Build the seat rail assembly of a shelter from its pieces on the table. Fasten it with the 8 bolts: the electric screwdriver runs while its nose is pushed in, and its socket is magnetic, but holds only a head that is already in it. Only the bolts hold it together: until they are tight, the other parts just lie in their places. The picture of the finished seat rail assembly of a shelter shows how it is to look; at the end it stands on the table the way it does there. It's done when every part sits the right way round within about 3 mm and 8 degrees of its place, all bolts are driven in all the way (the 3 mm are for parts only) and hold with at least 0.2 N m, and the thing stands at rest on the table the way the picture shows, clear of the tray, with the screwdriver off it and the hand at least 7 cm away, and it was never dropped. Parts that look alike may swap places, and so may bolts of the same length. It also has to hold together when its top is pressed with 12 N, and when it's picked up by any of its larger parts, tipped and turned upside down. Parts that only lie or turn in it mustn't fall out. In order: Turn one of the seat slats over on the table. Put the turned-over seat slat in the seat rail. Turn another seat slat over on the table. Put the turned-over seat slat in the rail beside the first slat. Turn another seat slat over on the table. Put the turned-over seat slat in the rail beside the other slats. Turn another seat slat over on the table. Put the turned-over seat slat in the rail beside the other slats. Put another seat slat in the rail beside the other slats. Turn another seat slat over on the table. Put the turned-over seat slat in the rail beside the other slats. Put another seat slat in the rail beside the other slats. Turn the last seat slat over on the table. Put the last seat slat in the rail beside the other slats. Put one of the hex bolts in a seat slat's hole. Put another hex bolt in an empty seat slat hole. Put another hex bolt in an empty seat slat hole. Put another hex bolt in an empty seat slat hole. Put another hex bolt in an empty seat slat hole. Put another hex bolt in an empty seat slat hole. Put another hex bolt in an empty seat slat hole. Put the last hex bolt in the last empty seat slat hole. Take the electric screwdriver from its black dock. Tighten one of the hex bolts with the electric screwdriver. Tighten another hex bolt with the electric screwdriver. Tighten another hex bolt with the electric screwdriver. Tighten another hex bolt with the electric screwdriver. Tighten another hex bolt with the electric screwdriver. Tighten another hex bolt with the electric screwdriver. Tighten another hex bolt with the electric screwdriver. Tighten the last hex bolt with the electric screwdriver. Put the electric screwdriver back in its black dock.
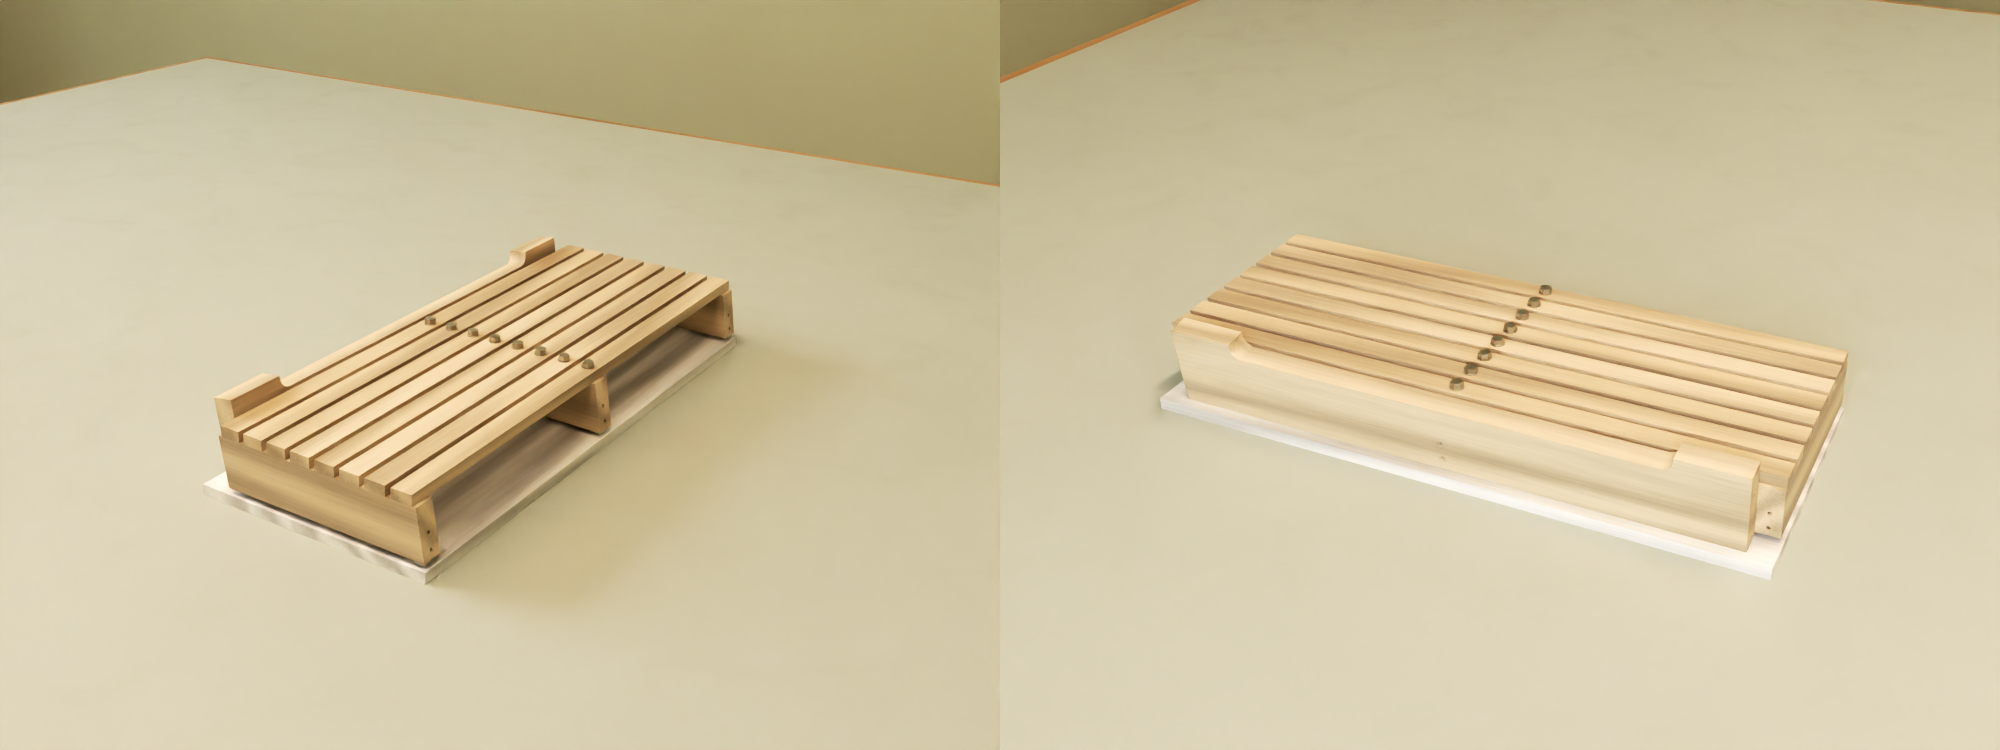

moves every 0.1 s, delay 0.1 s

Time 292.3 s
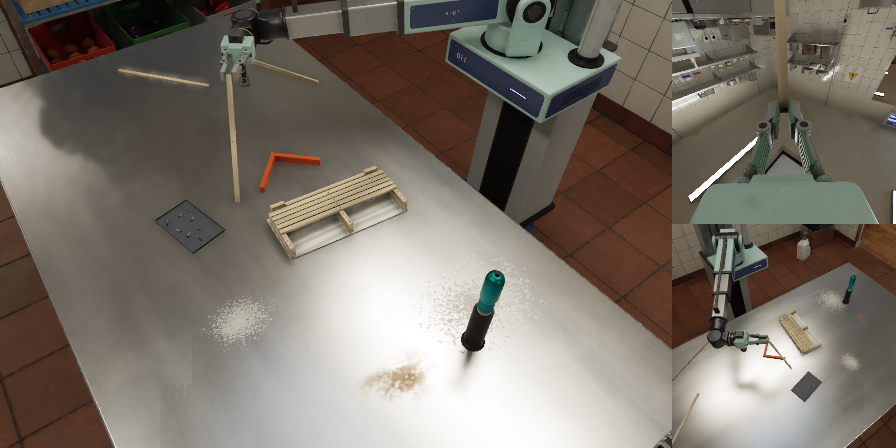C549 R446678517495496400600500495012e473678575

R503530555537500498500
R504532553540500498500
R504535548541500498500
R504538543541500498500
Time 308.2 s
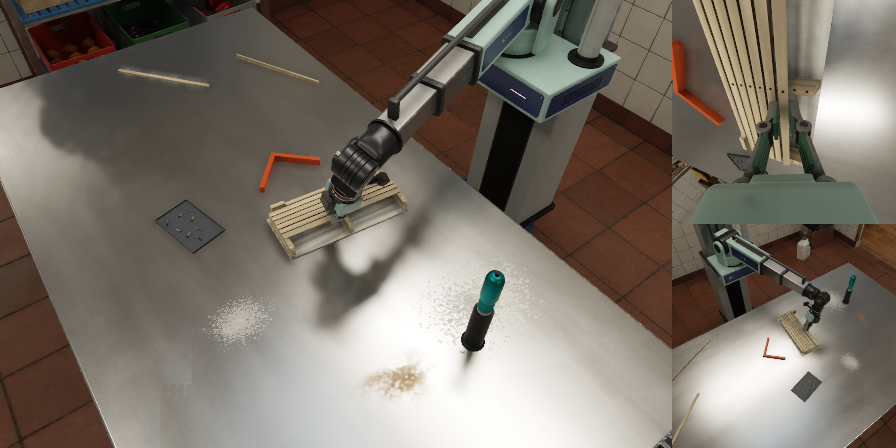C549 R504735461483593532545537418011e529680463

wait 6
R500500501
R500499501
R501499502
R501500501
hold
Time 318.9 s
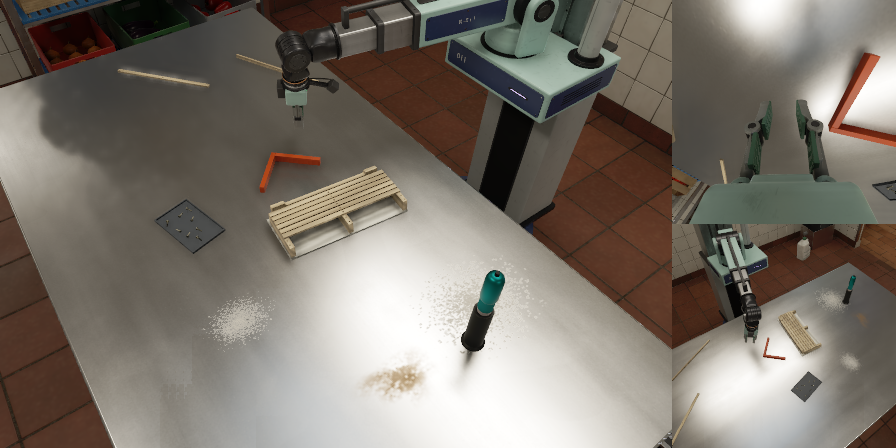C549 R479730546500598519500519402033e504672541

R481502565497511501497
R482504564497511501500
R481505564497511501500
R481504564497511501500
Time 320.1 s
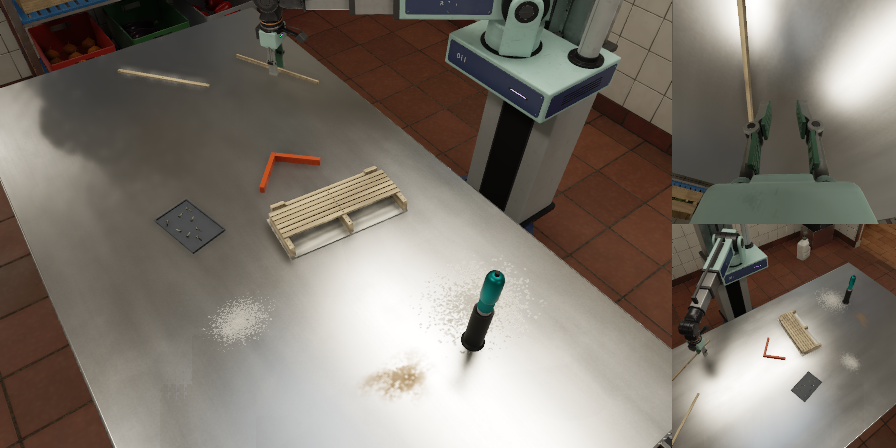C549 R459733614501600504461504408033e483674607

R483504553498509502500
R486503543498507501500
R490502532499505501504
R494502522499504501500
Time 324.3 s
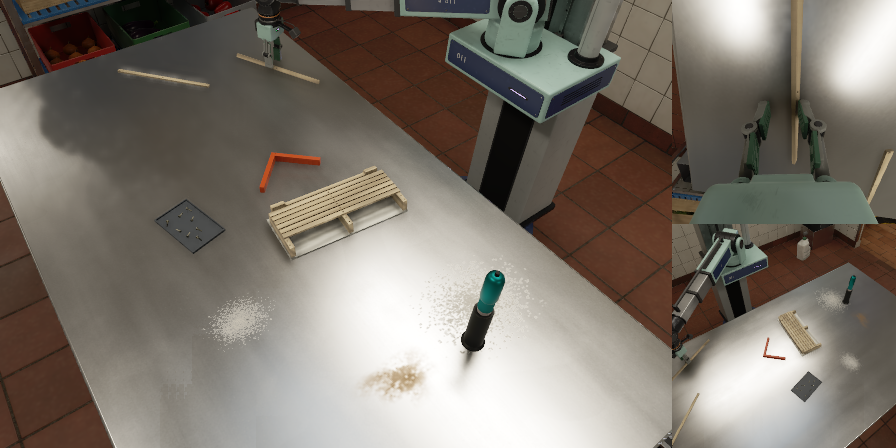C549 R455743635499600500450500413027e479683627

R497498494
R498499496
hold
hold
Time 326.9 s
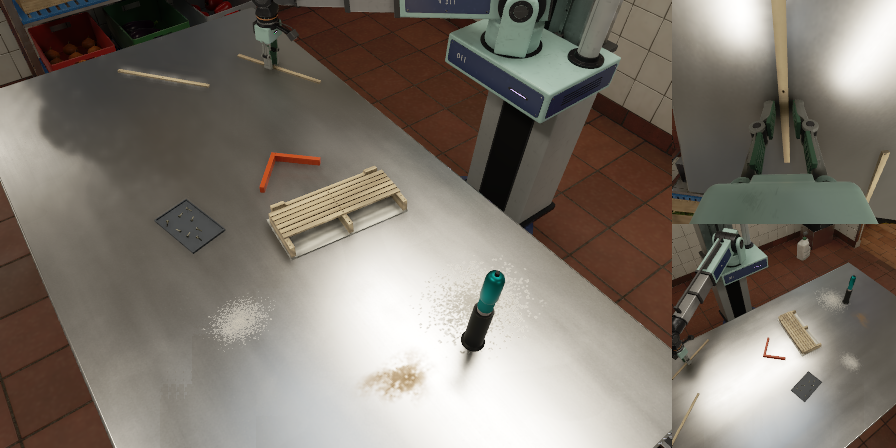C549 R454744633499600500450500413023e478684625

R499503500
hold
R500501500500500500485
hold
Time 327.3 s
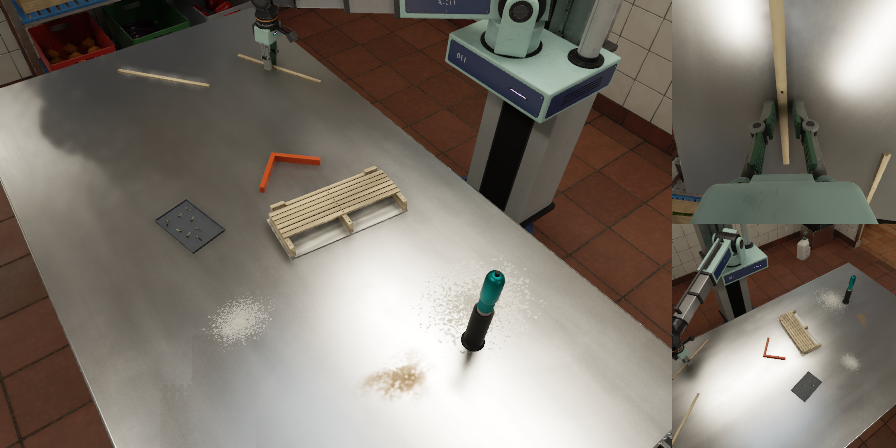C549 R453745633499600500450500413023e477685625

hold
hold
hold
R500500500500500500496
R500500500500500500504
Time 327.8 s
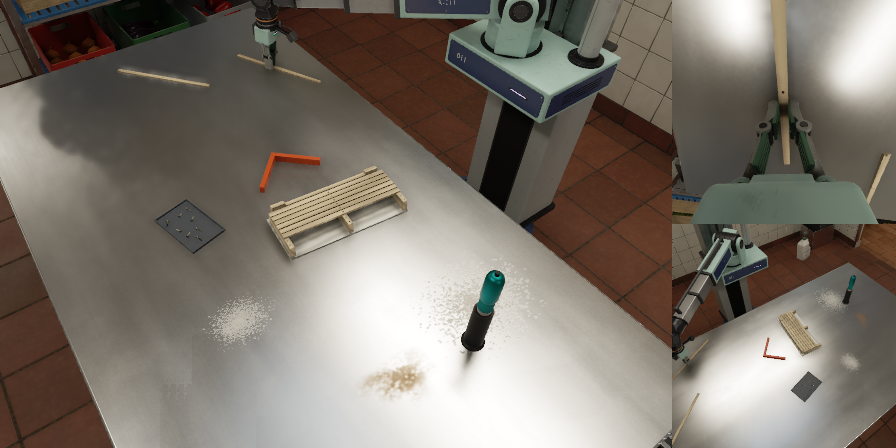C549 R453745633499600500450500413011e478685625

hold
hold
hold
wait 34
R500496500
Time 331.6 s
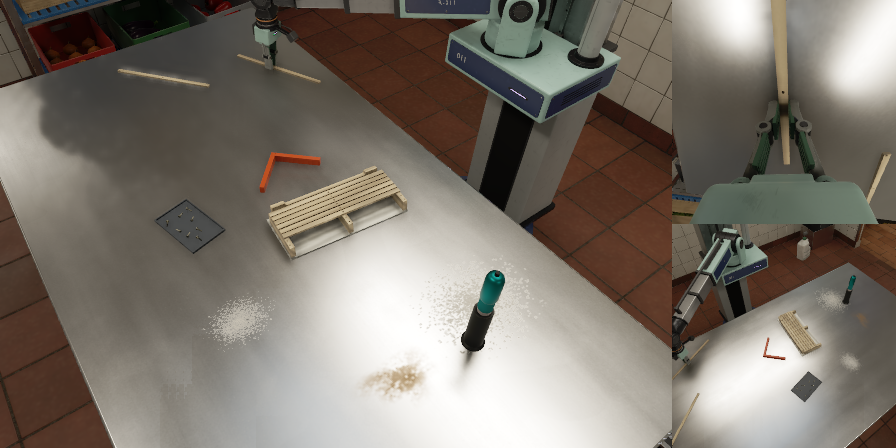C549 R453745633499600500450500413011e478685625

R501487500
R501475499
R501460495
R502449490
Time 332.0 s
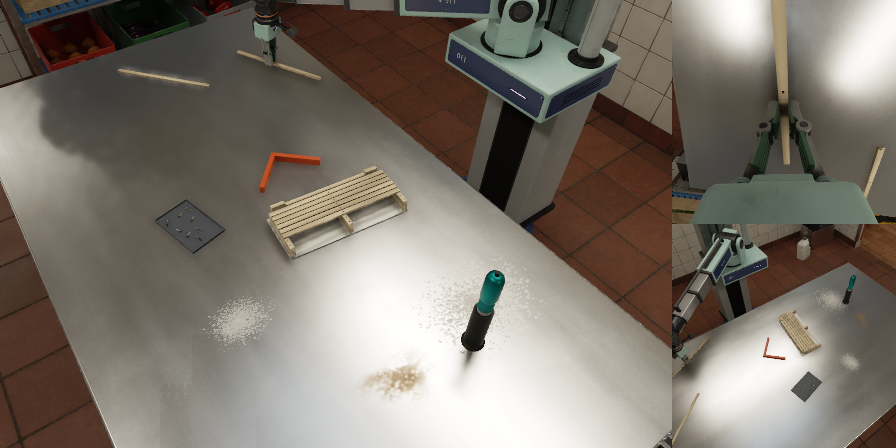C549 R453740633499600500450500413011e478681625

R504443482
R507443474500498500500
R508449466499494500500
R509459462496488501500
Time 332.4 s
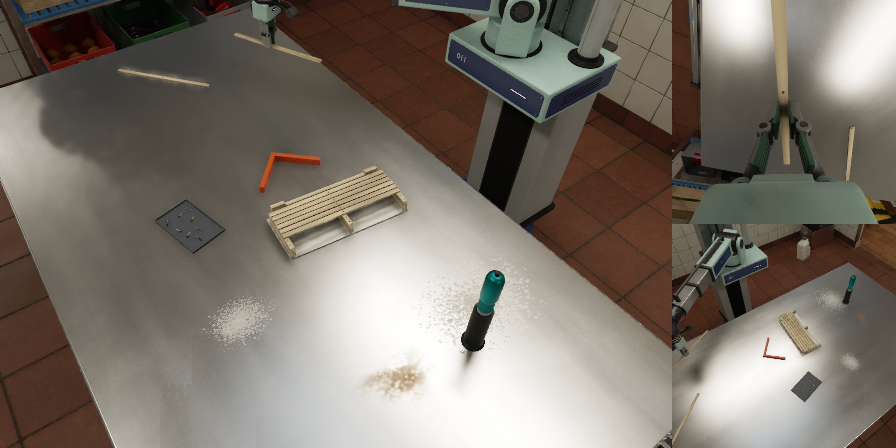C549 R455718624499600500452500412011e480662618

R508470463491480505500
R508479464487474508500
R507483462484471511500
R508485457483470512500
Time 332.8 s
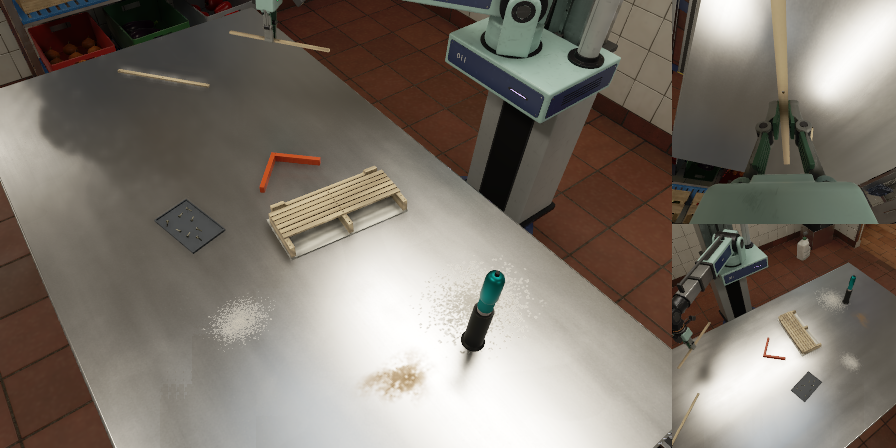C549 R458710612493599487478486404011e486655613

R510486450483469514500
R513487444484469514500
R514489440485469515500
R514489438485470516500
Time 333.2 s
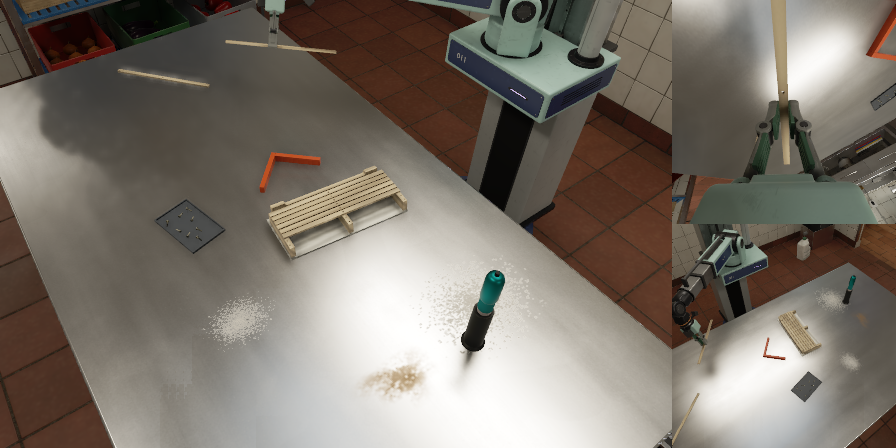C549 R462705593487593466517468407011e494654608

R514488436485470516500
R514487436485470517500
R514488435485471518500
R515489435485471518500
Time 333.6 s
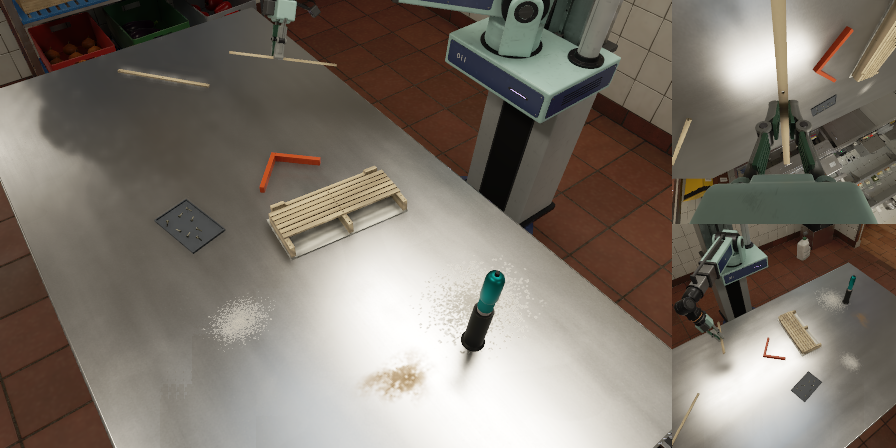C549 R467701571485583446554461426011e500656599

R516490434484472519500
R517489434484472519500
R517487435483473520500
R518486436483474520500
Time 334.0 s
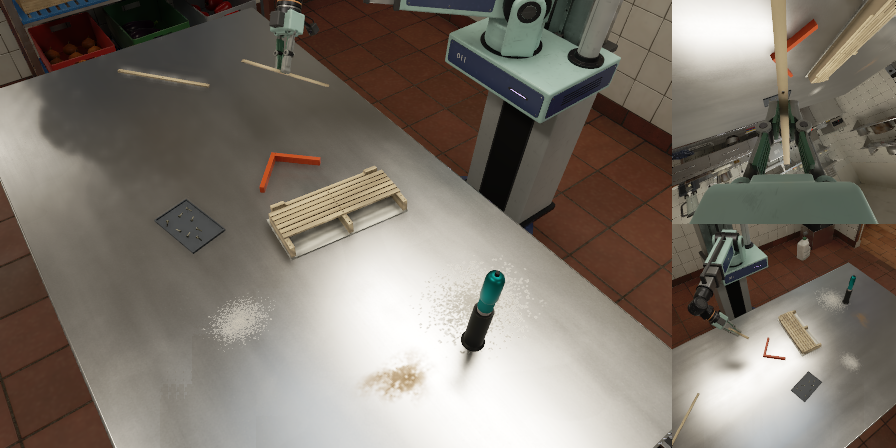C549 R473697549490568428583465455011e503660589

R518487436482475520500
R518488435482476520500
R517488436481478520500
R515488440482481519500
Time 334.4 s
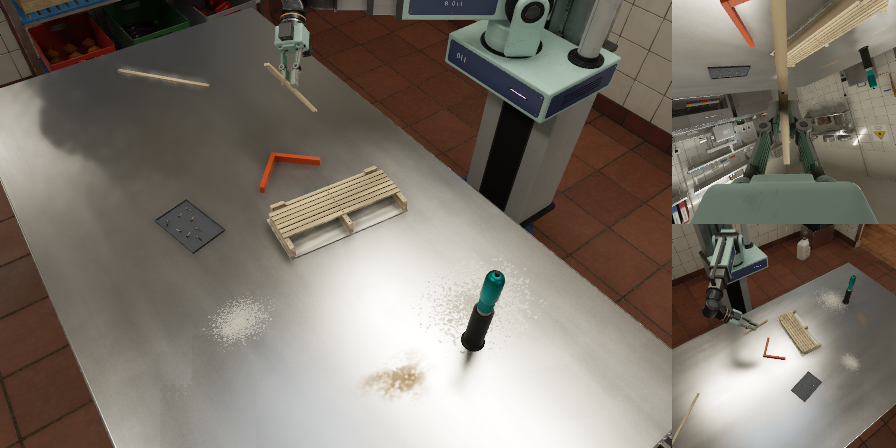C549 R478693530497553415596479484011e504663581

R513490448484484516500
R510492457487488513500
R506495468490491509500
R504497479494494506500
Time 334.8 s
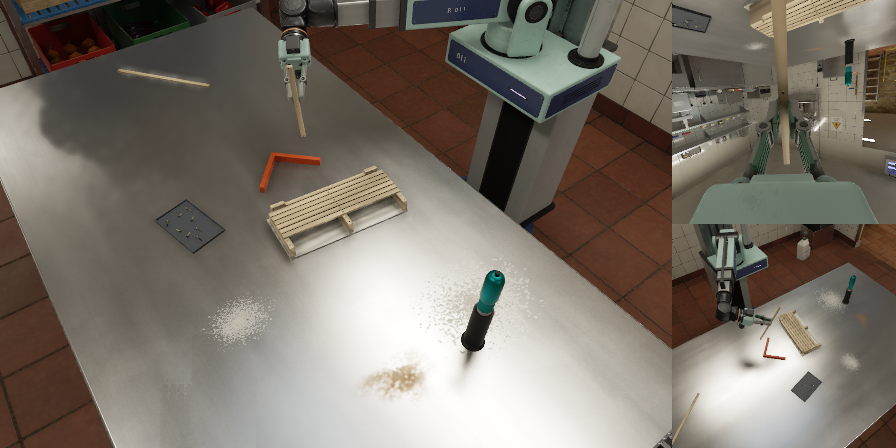C549 R483690511506536407600497505011e504669568

R502499489497497503500
hold
hold
hold
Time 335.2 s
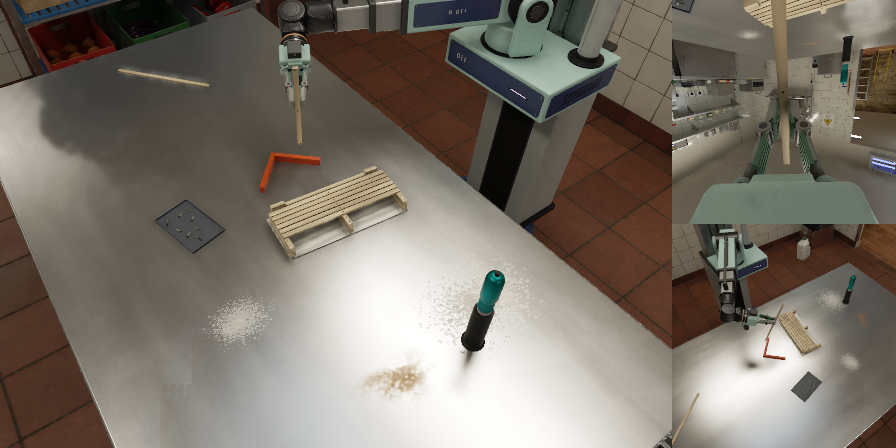C549 R483689508507534406600500508011e503670566

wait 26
R500501499500500499500
R502503495504500497500
R504506490509499493500
R506510483515500488500
R508515478521501485500
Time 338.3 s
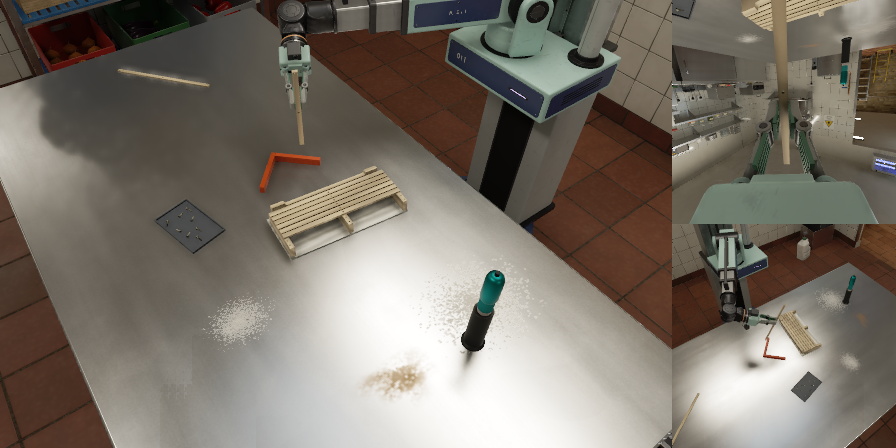C549 R484690507509537408600497508011e503669564

R511518473526502483500
R513519471530504482500
R513520471531506483500
R513519471532509485500
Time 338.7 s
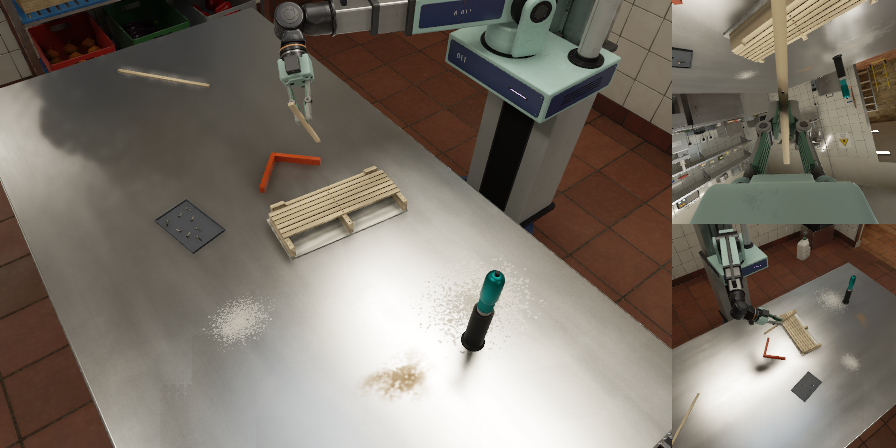C549 R488697497517562423596474500011e502662546

R513519470532511488500
R514519470533513490500
R515519471533515492500
R516519473532516495500
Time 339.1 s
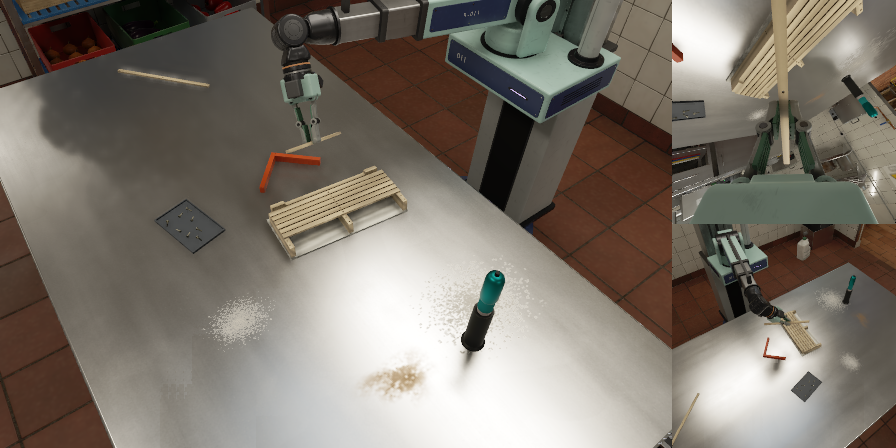C549 R492703487519584449590464476011e504657525

R516519473532518498500
R515518471531519501500
R514516470530520505500
R515515469529520508500
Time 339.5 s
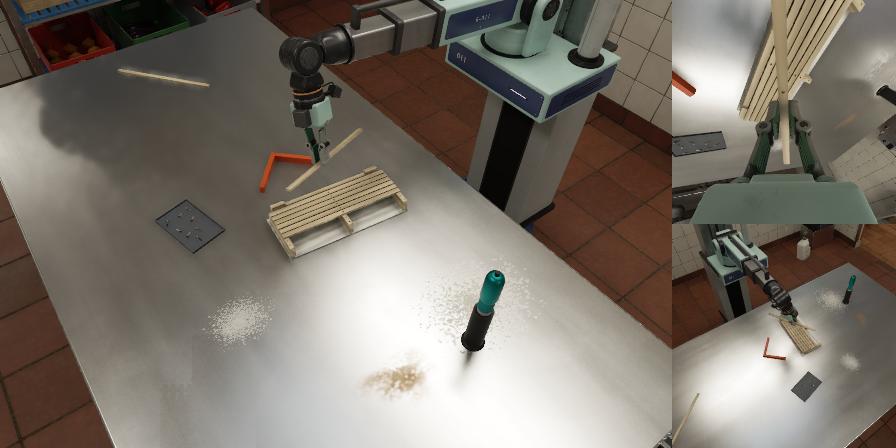C549 R498710477514597479581477446011e511657501

R515515470527521511500
R514515471526521514500
R511514476523522517500
R508514481521521519500
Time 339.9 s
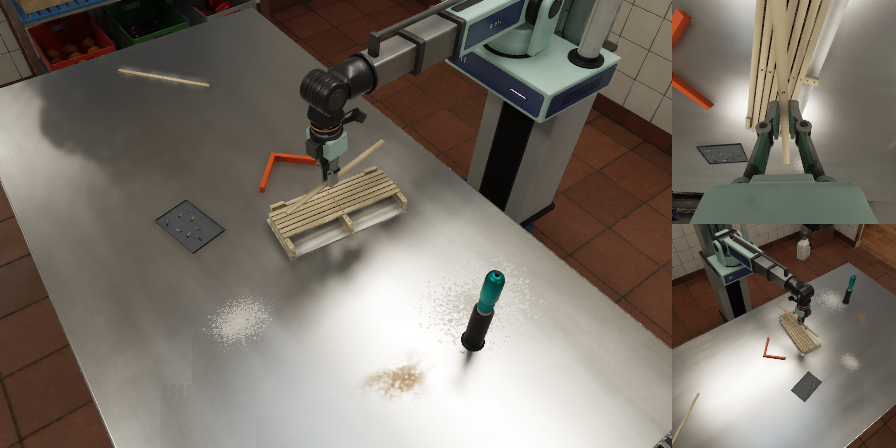C549 R502715468501600506568503427011e519659483

R507519482517517518500
R507524481513512515500
R507530482508507509500
R506532486
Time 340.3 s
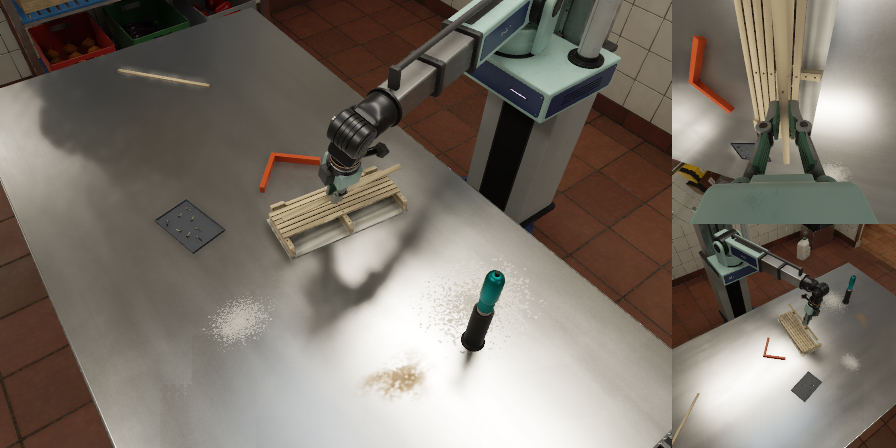C549 R505721462484595528548532419011e529667466

R504528492
R503521496
hold
R501505500
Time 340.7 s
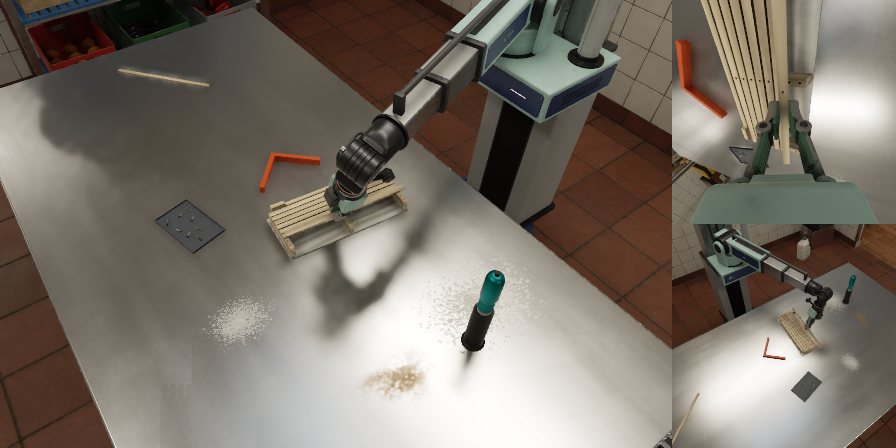C549 R506730458482593532544537418011e531676461

hold
hold
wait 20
R500502500
R499505501
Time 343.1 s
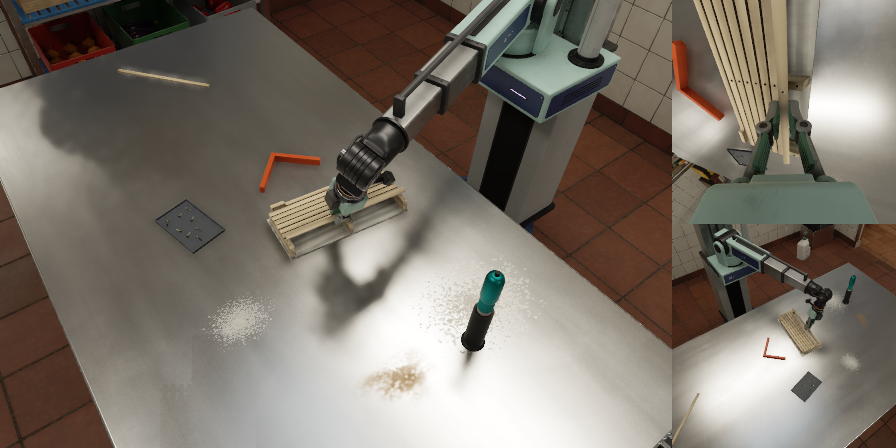C549 R506732458482593532545536418011e531677461

R499507501
R498507501
R499506500
R499506500
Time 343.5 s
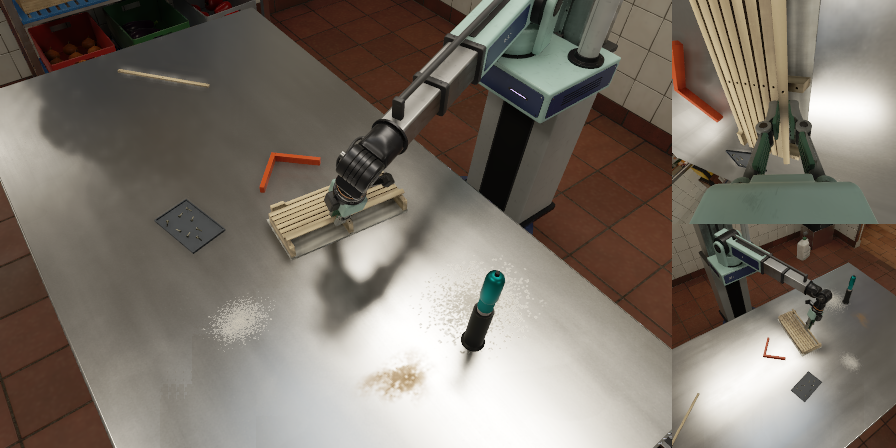C549 R506733458482593532545537418011e531678461

R500505500
R500504500
hold
hold
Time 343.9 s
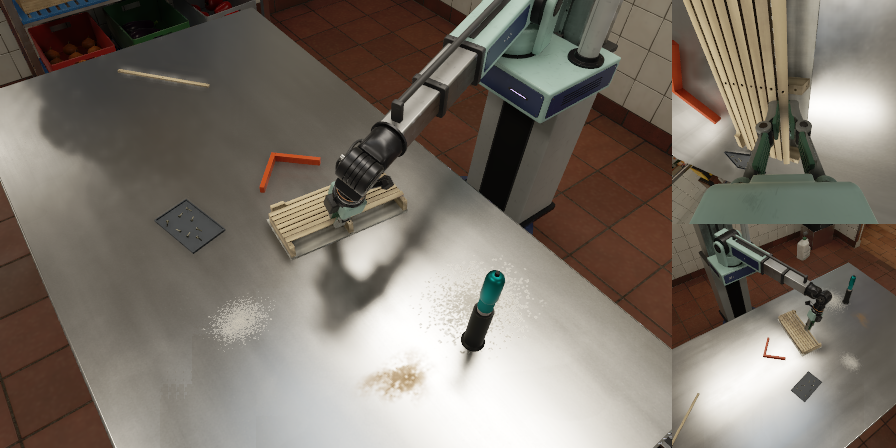C549 R506735458482593532545537418011e531680461

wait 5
R500500501500500500514
R500500501500500500506
hold
hold
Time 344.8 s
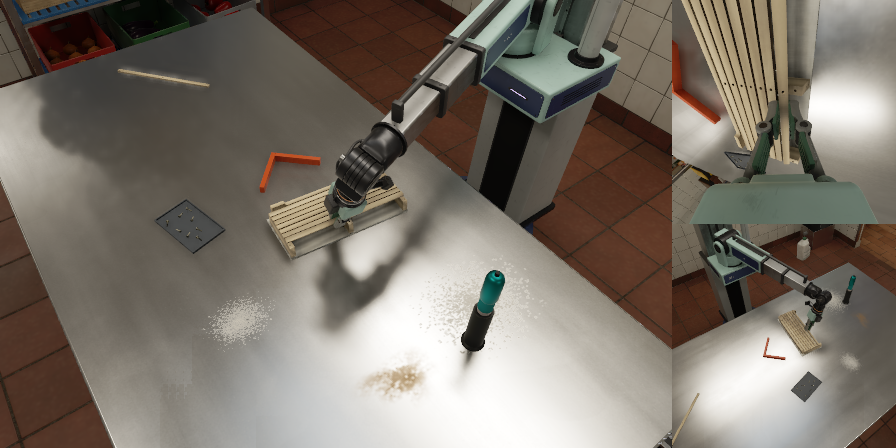C549 R506735458482593532544536418026e531680461

hold
hold
hold
R500498500
R500496500500500500505
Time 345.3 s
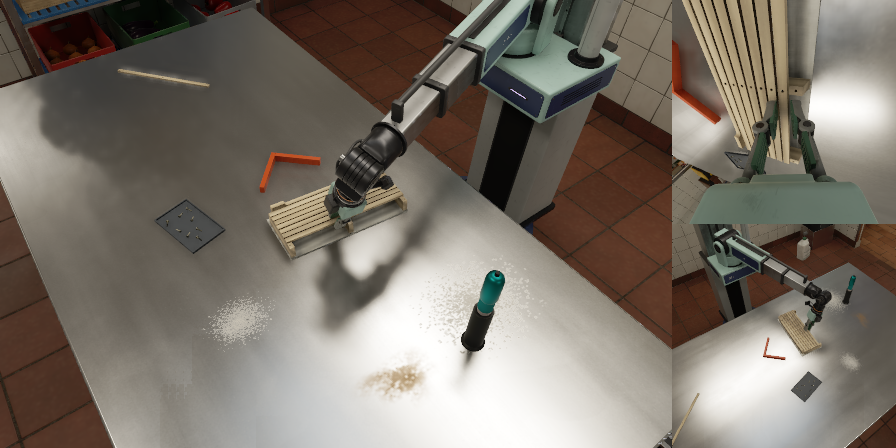C549 R506735459482593532545536418017e531680461

R500493500
R500491500
R500492499
hold
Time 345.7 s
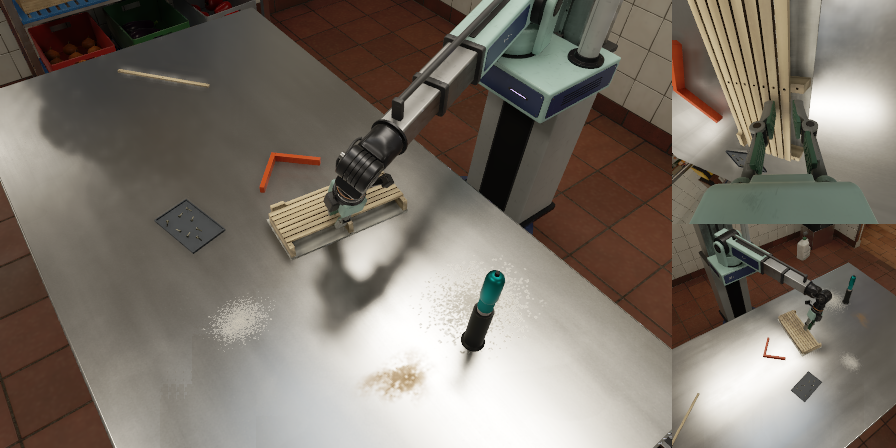C549 R506733459482593532545536418022e531678461

hold
hold
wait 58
R500494502
R499485504
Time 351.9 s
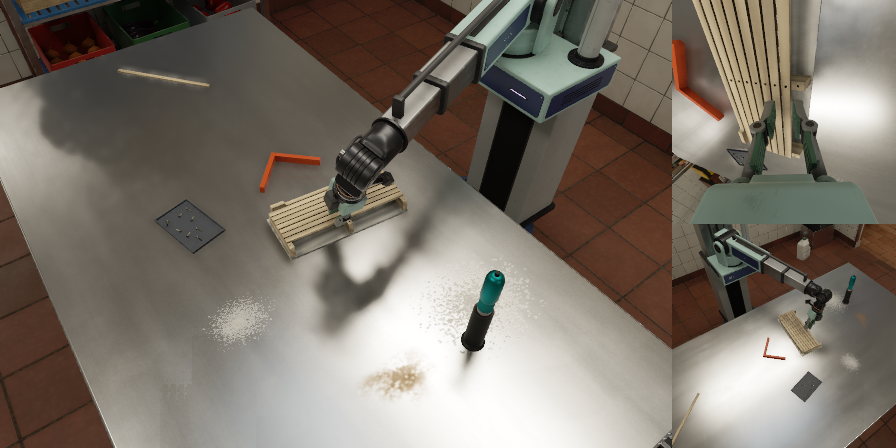C549 R506732458482593532545536418022e531677461

R493480514499502500500
R484480528498504499500
R475488541497506498500
R468495549497507498500
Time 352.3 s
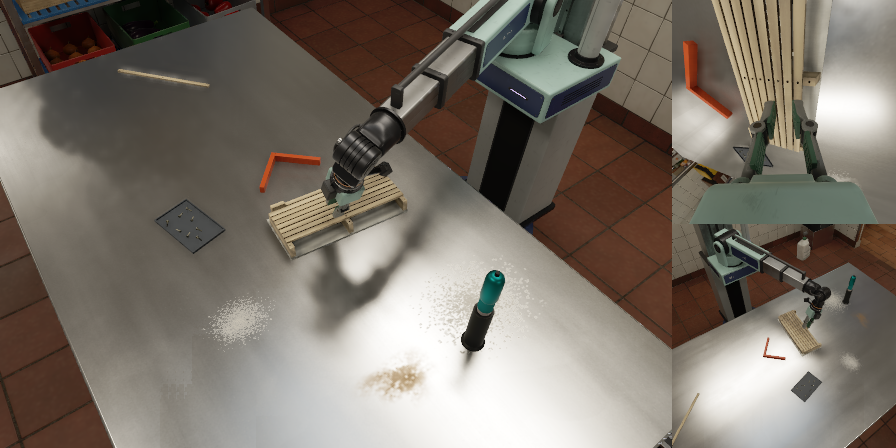C549 R504727462483593531543536417022e529672465

R465501552497508498500
R462504555497508499504
R462505556497508499500
R463505554496508499500
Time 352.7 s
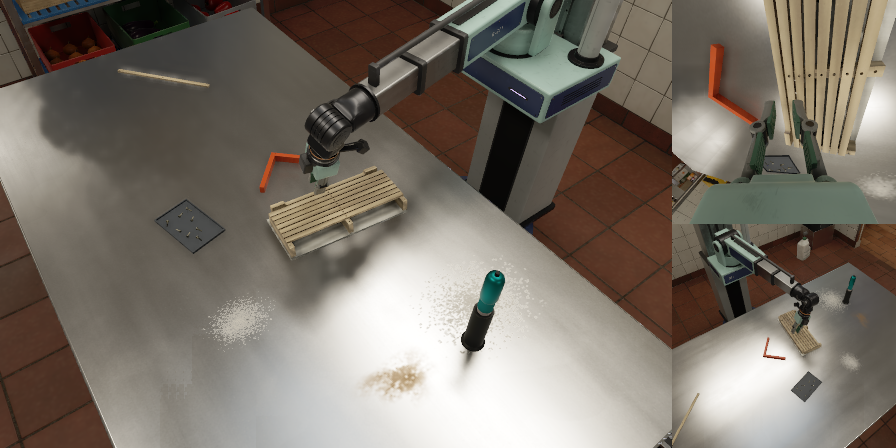C549 R491726482488595528535531412023e514671486

R464505554496509499496
R465505556496509499500
R465505557497509499500
R464506556497508499500
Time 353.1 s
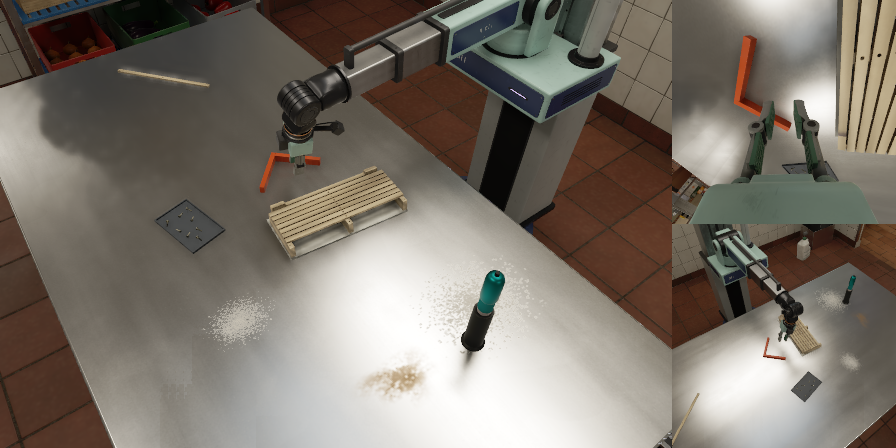C549 R478728501492597525526526407023e502672504

R463506555497508500500
R464505555496508500500
R464505555496508500500
R464506554496508500504
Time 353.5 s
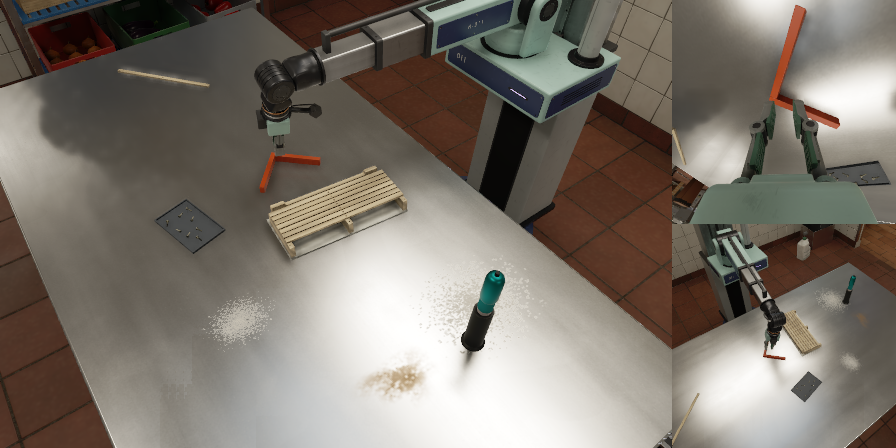C549 R467730517495598522519522404023e492673517

R462506554497508500500
R462505554497508500500
R462503555497508500500
R464503555496509500500
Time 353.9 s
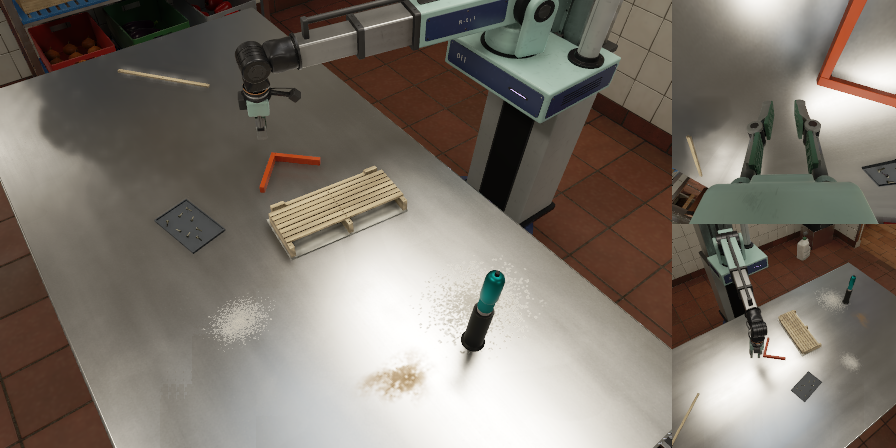C549 R454732536498598517510518402027e480674535

R464503556496509500500
R464504556496508500500
R463504557497508500503
R463503556497508500503
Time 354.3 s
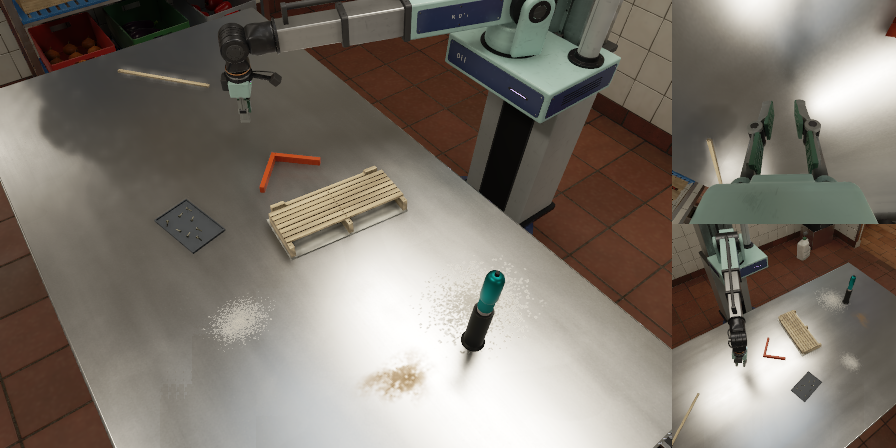C549 R440733557500599512498512401027e464675557

R463503556497508500503
R463504556496508501503
R463505556496509501496
R463505556496509501500
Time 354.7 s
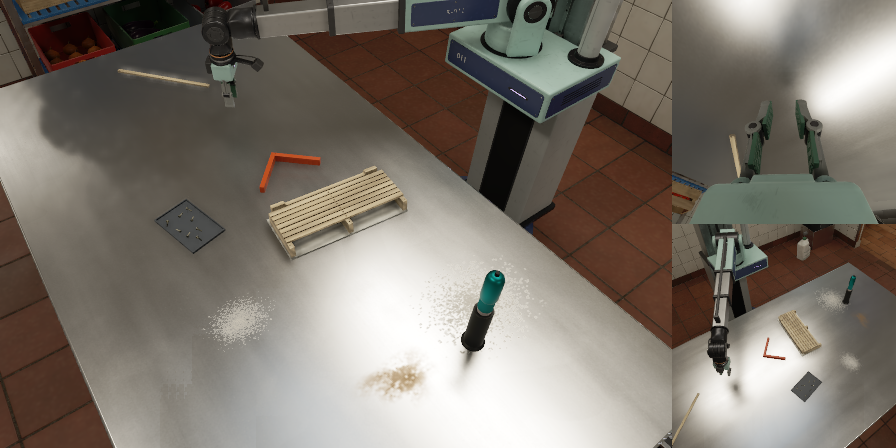C549 R428734577500600508489508401031e451676576

R463506554496508501500
R465506553497508501500
R468506548497507501500
R472505542498506501500
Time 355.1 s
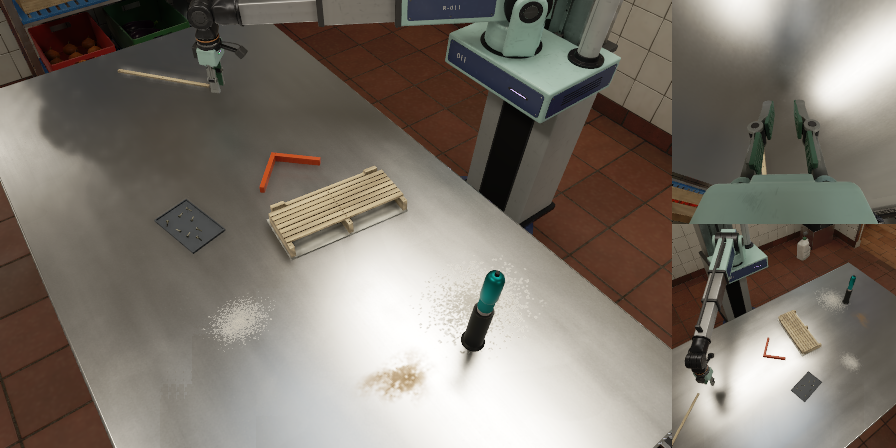C549 R417736593500600504480504402026e442677590

R477503533498504501500
R483502524499503501500
R490501515
R495500507
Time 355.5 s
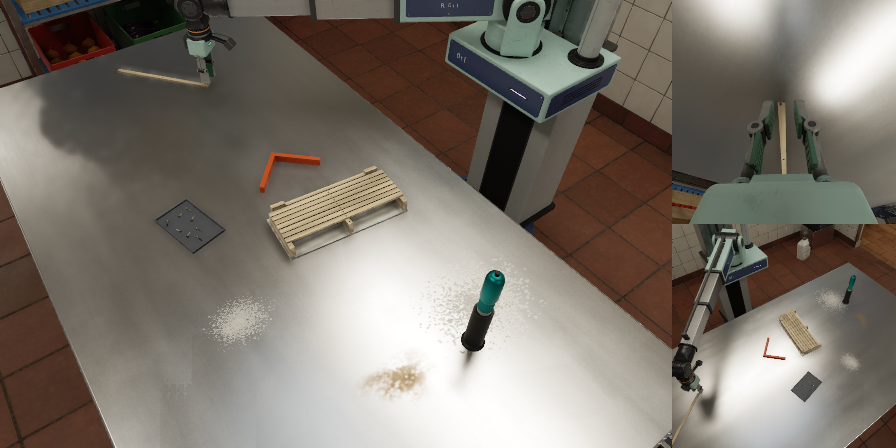C549 R408737606499600501474501403026e433679604

R498500502500501500500
hold
hold
hold
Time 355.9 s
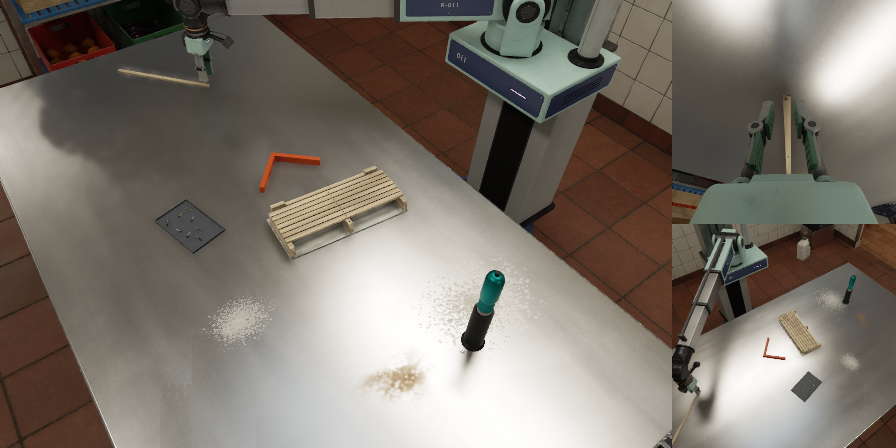C549 R407737607499600501473501404026e432679604

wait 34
R500500500500500500503
R501503499500500500503
R501508499500500500495
R500512498
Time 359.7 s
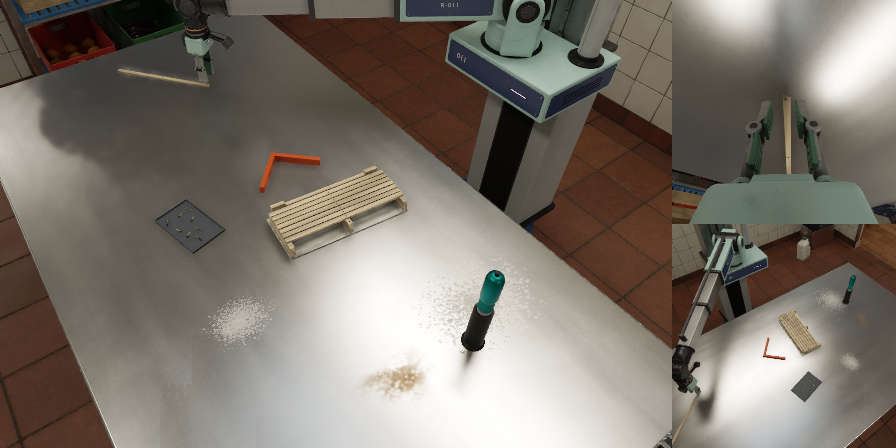C549 R407738607499600501473501404026e432679604

R500513499
R500512499
R500511499
R500510498
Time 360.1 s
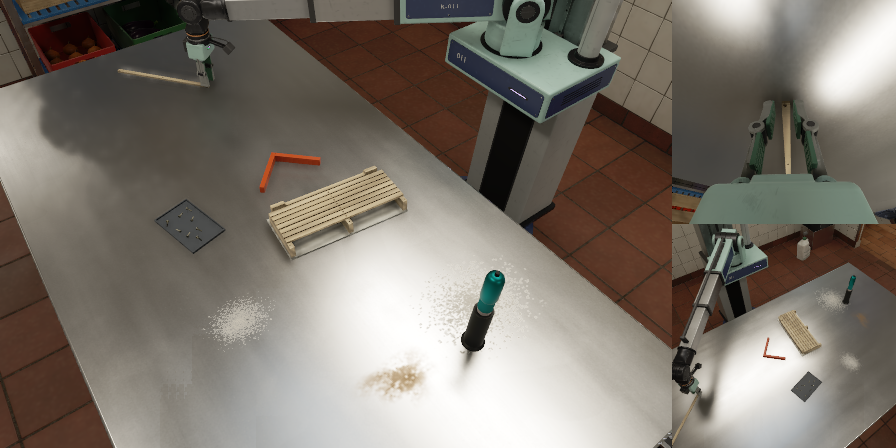C549 R407742607499600501473501404024e432682604

R500509498500500500503
R500507499
hold
R500503499500500500496
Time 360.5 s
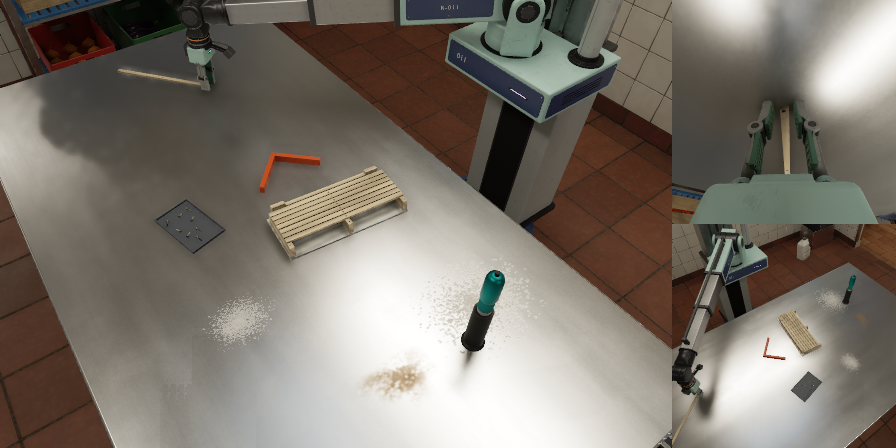C549 R407745606499600501473501404026e432685603

R500503500500500500483
hold
hold
hold
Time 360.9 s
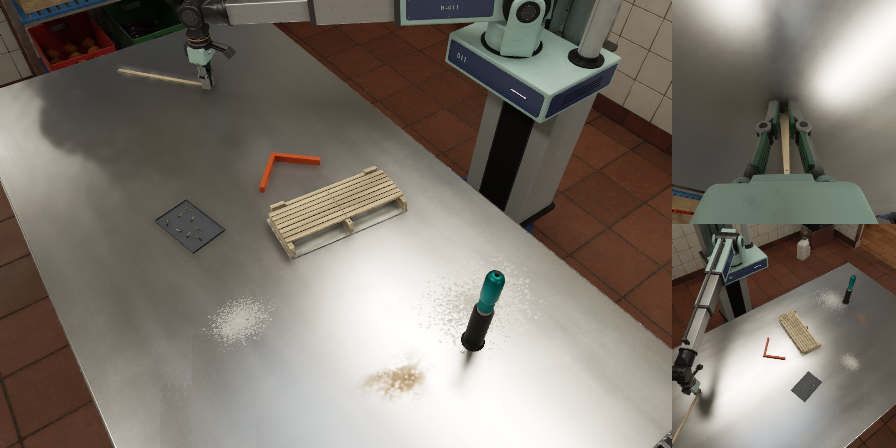C549 R407745606499600500473500404011e432685603

R500502500
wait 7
R500492500499500497500
R500478500499499494500
R498459500498495490500
